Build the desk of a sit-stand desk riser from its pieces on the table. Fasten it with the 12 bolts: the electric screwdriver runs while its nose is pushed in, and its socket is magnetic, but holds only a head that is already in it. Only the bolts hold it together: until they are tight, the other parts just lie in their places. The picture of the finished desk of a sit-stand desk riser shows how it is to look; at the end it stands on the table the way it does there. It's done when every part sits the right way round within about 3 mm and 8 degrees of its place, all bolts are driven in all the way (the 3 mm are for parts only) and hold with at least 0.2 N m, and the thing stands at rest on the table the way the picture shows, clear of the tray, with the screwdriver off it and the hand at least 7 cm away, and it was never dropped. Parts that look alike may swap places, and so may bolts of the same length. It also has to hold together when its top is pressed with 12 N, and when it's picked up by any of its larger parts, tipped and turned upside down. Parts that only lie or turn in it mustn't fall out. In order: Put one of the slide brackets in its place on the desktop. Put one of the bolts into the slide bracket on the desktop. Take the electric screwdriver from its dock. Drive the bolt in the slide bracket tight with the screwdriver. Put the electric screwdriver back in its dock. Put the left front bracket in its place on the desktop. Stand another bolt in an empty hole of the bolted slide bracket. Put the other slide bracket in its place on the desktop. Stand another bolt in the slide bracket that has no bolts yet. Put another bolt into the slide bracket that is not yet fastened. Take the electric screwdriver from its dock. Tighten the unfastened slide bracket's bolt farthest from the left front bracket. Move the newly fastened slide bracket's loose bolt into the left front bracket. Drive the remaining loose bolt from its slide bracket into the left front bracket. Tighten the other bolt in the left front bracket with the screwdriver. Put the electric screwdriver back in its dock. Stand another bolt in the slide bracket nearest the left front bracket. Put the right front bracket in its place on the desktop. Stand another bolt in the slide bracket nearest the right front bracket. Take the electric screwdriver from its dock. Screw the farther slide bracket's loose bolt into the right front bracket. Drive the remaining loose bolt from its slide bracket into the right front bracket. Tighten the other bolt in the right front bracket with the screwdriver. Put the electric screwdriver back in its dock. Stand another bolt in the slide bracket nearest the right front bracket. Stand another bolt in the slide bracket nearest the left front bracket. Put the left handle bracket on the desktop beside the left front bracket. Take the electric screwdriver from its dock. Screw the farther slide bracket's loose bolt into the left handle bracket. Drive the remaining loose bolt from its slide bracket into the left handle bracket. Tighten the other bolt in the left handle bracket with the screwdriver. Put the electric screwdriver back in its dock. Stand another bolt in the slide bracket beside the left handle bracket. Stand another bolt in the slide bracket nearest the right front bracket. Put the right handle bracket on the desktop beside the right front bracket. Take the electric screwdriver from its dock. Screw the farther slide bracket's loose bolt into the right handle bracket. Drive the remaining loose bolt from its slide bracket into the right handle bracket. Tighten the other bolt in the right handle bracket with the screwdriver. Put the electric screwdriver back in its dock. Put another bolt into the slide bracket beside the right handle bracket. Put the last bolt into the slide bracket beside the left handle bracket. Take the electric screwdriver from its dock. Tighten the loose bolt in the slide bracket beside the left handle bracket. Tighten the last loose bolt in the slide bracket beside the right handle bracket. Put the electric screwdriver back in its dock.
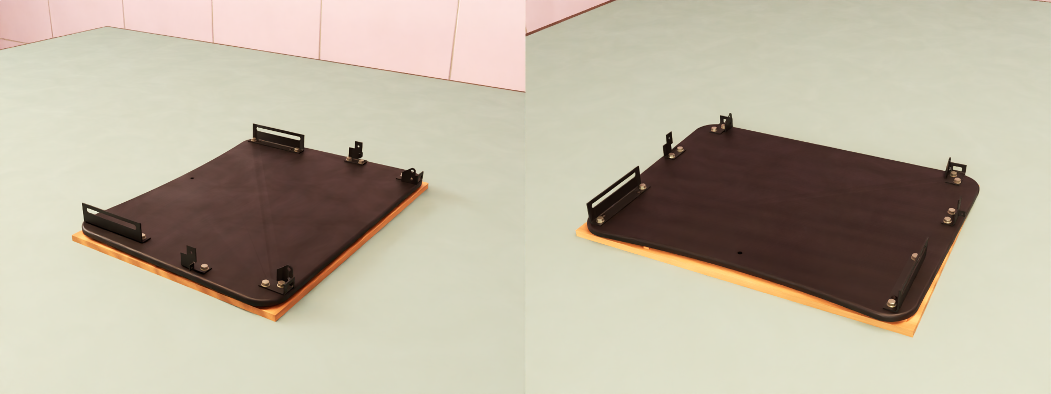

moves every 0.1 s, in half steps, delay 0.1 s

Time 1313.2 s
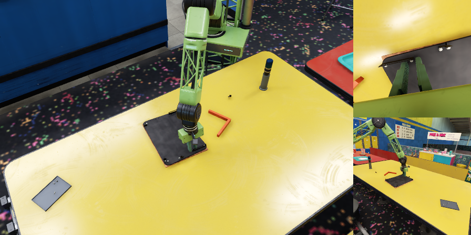C548 R509805468507599487411500454011e519647540

hold
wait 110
R500494500
R500480500
R501462502
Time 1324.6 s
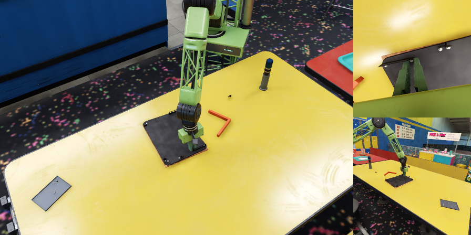C548 R509805468507599487411501454010e519647540

R501446502
R500436500
R500430500
R499438503
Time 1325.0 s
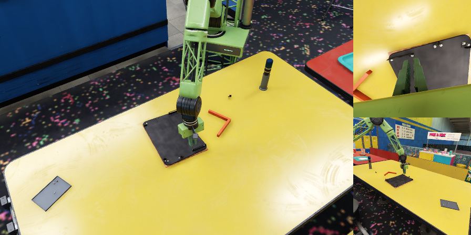C548 R509794468507599487411500454010e520640545

R500454500
R500472500
hold
R500496500
